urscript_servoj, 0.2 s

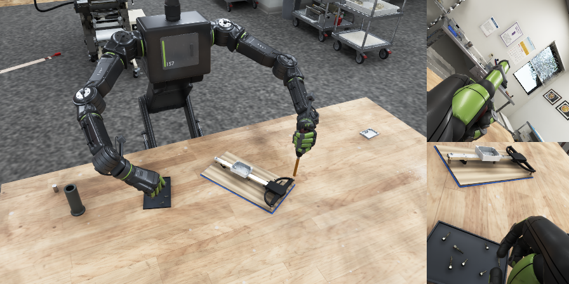R joints 70 38 -70 46 112 -77 -63, 574 -268 52, -19 8 -98, 39 92 0, 6, tips 17 32 106, 18 62 108, 7 44 74, -10 40 66, -21 39 59. L joints 70 39 -85 54 35 38 134, 694 178 242, 16 -98 12, -97 -18 -15, 0, tips 68 -94 80, 22 -36 72, 5 -31 64, -11 -29 63, -29 -43 74. Torso joints 361. Base. Camera 1404 -378 907, -73 30 -62, 37 93 1
servoj([1.2220, 0.6549, -1.2159, 0.7961, 1.9536, -1.3450, -1.1046]) # right
rq_move(240) # right
set_thumb([0.017, 0.032, 0.106]) # right
set_index([0.018, 0.062, 0.108]) # right
set_middle([0.007, 0.044, 0.074]) # right
set_ring([-0.010, 0.040, 0.066]) # right
set_little([-0.021, 0.039, 0.059]) # right
servoj([1.2221, 0.6819, -1.4922, 0.9415, 0.6043, 0.6702, 2.3334]) # left
rq_move(255) # left
set_thumb([0.068, -0.094, 0.080]) # left
set_index([0.022, -0.036, 0.072]) # left
set_middle([0.005, -0.031, 0.064]) # left
set_ring([-0.011, -0.029, 0.063]) # left
set_little([-0.029, -0.043, 0.074]) # left
set_torso([0.361])
set_base([0.000, 0.000, 0.0000])

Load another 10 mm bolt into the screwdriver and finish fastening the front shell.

servoj([1.2160, 0.6583, -1.2314, 0.7981, 1.9660, -1.3269, -1.1058]) # right
rq_move(241) # right
set_thumb([0.018, 0.032, 0.106]) # right
set_index([0.018, 0.062, 0.107]) # right
set_ring([-0.010, 0.040, 0.067]) # right
set_little([-0.021, 0.039, 0.060]) # right
servoj([1.2248, 0.6838, -1.4945, 0.9444, 0.6020, 0.6669, 2.3338]) # left
set_thumb([0.065, -0.096, 0.080]) # left
set_index([0.022, -0.037, 0.069]) # left
set_middle([0.005, -0.033, 0.060]) # left
set_ring([-0.011, -0.031, 0.059]) # left
set_little([-0.029, -0.043, 0.073]) # left
set_base([0.000, 0.000, 0.0005])
